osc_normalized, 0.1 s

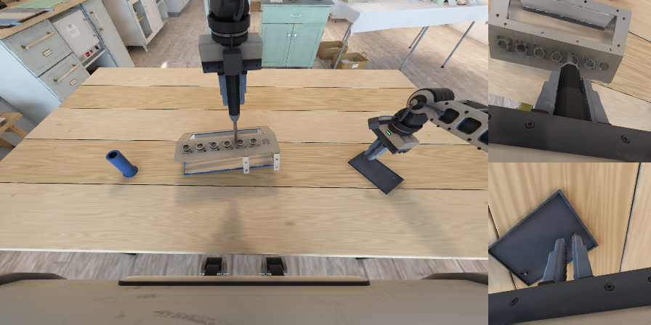R 463 -438 37, -1 5 -100, 99 17 0, 9. L 460 25 256, 0 0 -100, 13 -99 0, 28. Base. Head 0 55. Camera 112 0 490, 57 0 -82, 0 -100 0

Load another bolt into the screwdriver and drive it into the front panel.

[0.001, -0.008, -0.007, 0.028, 0.014, 0.000, 0.82, 0.000, 0.000, -0.006, 0.000, 0.000, 0.000, 1.00, 0.000, 0.000, 0.000, 0.000, 0.000]
